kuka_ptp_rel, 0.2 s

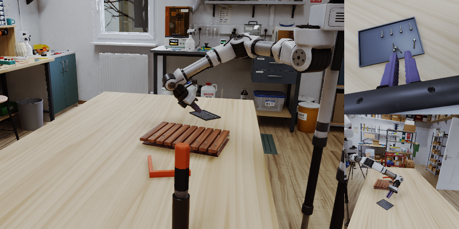R joints 57 95 -123 75 -94 103 157, 650 -349 47, -57 -44 -69, -63 78 1, 12. Torso joints 643. Base. Camera 547 1205 494, 14 -95 -29, -99 -15 1

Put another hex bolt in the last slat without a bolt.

PTP_REL {A1 -0.81, A2 -1.75, A3 -3.67, A4 -4.89, A5 -1.21, A6 2.04, A7 -1.39}
